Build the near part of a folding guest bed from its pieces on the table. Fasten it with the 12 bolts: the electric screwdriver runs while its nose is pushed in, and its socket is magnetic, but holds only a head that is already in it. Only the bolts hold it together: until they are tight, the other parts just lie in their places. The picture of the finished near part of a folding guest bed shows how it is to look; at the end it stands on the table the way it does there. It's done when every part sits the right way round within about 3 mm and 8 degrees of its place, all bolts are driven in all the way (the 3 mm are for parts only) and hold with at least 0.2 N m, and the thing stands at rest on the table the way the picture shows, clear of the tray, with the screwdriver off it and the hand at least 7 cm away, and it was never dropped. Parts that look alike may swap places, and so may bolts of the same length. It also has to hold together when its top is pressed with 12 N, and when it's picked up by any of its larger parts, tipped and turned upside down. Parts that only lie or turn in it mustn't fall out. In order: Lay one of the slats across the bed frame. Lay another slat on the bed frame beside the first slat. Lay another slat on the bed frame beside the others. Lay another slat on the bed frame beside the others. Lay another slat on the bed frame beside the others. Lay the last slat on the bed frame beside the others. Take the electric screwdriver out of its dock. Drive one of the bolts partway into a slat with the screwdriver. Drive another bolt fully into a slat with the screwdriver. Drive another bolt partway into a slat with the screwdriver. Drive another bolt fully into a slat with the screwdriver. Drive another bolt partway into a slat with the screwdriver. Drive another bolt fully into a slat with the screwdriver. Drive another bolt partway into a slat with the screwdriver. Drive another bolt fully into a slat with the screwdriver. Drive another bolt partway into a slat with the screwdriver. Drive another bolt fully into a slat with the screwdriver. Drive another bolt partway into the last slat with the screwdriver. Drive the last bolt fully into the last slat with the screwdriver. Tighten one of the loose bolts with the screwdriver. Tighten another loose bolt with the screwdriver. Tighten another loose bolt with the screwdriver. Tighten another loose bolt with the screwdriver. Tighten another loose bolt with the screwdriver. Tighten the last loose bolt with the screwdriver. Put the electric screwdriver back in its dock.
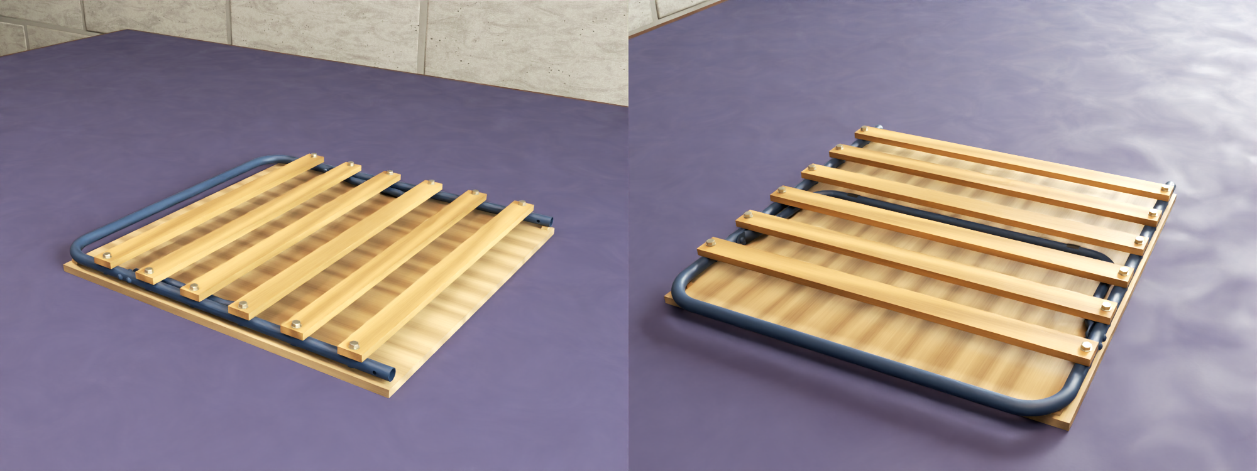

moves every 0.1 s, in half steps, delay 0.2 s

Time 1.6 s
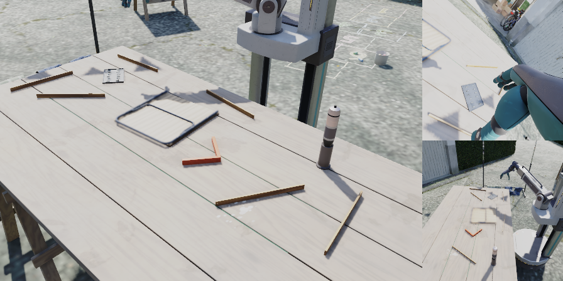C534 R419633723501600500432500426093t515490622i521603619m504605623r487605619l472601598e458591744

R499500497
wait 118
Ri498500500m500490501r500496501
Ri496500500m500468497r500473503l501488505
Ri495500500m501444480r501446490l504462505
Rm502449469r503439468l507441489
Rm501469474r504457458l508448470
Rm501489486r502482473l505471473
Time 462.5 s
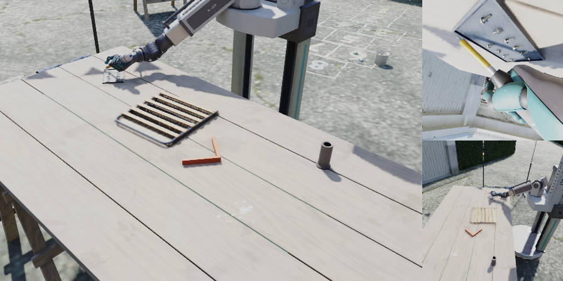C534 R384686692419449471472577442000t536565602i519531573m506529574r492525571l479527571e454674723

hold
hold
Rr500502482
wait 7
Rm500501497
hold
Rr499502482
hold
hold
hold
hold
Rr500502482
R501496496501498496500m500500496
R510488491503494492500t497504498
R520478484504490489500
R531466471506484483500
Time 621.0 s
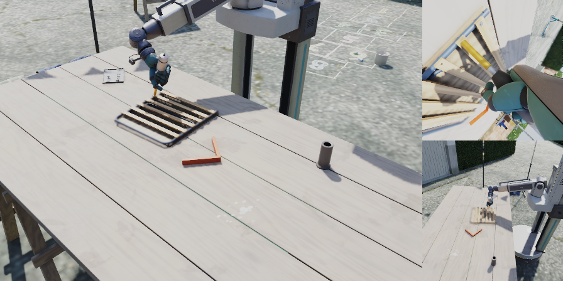C534 R452687620503544410585547526000t536565602i519531574m506529574r492526569l479527570e449642670

Rr499503483
hold
hold
hold
Rr500503483
hold
hold
Ri502500490
hold
hold
hold
hold
Rt497504498i501500489
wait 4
Rm499499499
Ri500500489
hold
hold
Rt498504497m500500498
hold
Rm501500498
hold
Ri501500490r500503483
hold
Rm500501499
Rt498503499
hold
hold
R497490501m500500499
R497474501i502500489l503501478
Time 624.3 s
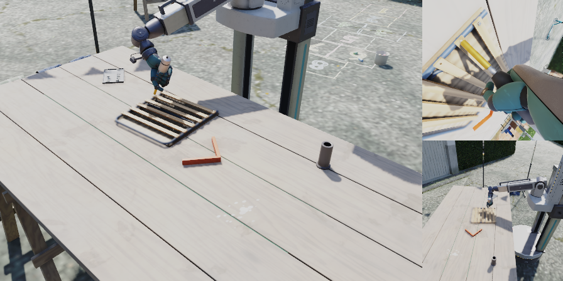C534 R453688620502548412583548528000t536565602i519531574m506529574r492526569l479527570e450640669

R483458513498504499500t499503498
R457450532494510498500
R434452549491518495500
R423460558487522494500
R421470564487522494500
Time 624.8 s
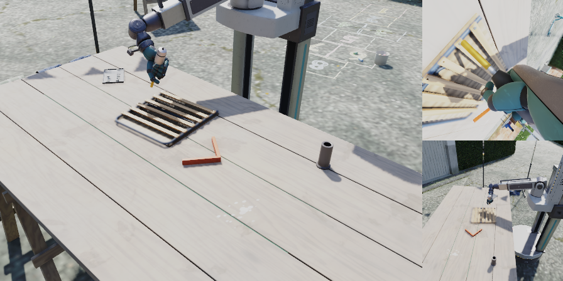C534 R447679624498545411585549522000t537565601i519531573m506529574r492526569l479527570e448635673

R418476565487522495500m500499499r500503482
R416482566487524495500t498503499i501500490
R417486569487524494500
R419492569487524494500
R419496569487524495500
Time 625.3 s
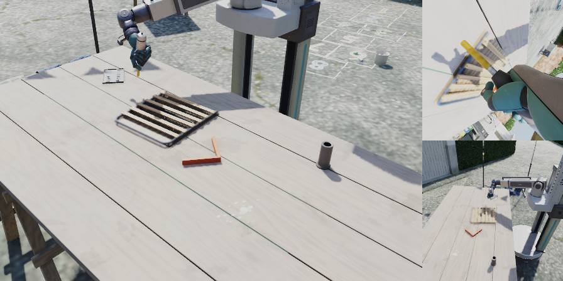C534 R425672641481534408589545499000t537565602i519531574m506528574r492526569l479527570e435633693

R419502569487524495500i500500490l503501477
R418508571487524494500
R420514572489524494500
R422518573489524496500
R425526569489524496500m500500498
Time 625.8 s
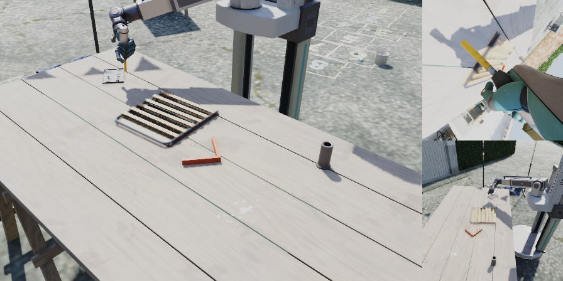C534 R403672660464524410589538475000t537565602i519531573m506528574r492526569l479527570e423639713

R428532568489522494500
R434534564489520494500
R445534555491518495500m500501499
R458528543495514496500
R471522528497510497500
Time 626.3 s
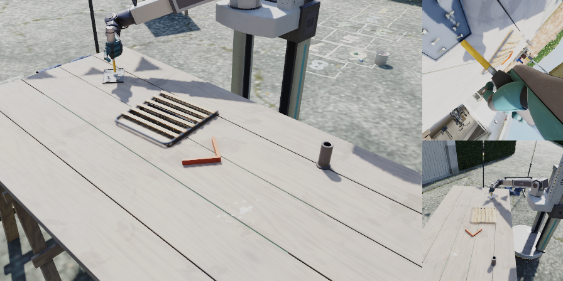C534 R384679678448515416584530454000t537565602i519531573m505529574r492526569l479527570e412650731

R482514515498508499500
R489508509m500500499
R494504506t497503498i501500490
hold
hold
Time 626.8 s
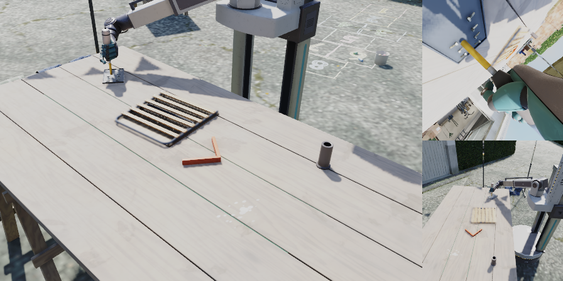C534 R378684684443513419580528447000t536565602i519531573m505529574r492526569l479527570e409657738

R499498497
hold
hold
R501498498501500496500m500499499
hold
hold
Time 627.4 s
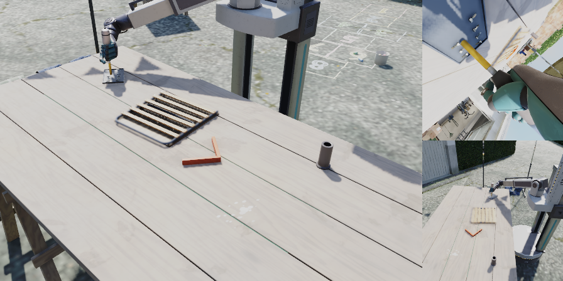C534 R378684684443513419580528447000t536565601i519531573m505529574r492526569l479527570e408657738

hold
Rt498503499
Rl503502477
hold
hold
Rm500500499
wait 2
R493498495
R488498492501502498500i502500490
R488502492m500501499
R494506494
R499508497t499503498
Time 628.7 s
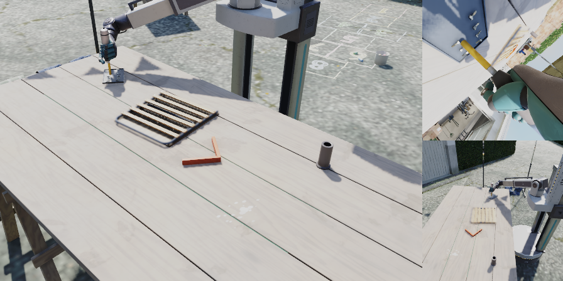C534 R376684684442513419580526447000t536565602i519531573m505528574r492526569l479527570e407657738

R501506498i501500490
R500504500
hold
hold
R501500498500500500500
